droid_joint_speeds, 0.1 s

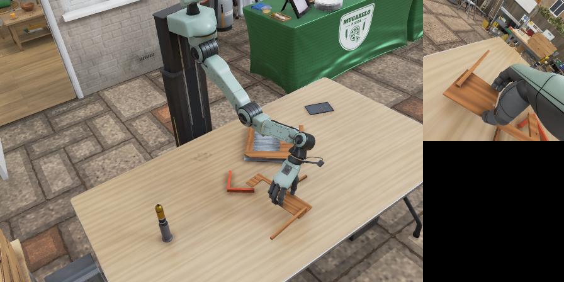R joints 7 51 52 -38 -97 79, 768 -211 90, 0 -2 -100, -5 -100 2, 67, tips 19 15 149, 27 99 150, 5 103 150, -16 96 146. Torso joints 556. Base. Camera 1427 -1130 1331, -60 49 -63, 69 72 -10

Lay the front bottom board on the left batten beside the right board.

[-0.03, -0.02, 0.05, 0.01, -0.01, -0.03, 0.54, 0.000, 0.000, 0.000, 0.000, 0.000, 0.000, 0.000, 0.000, 0.000, 0.000, 0.000, 0.000, 0.000, -0.028, 0.000, 0.06]
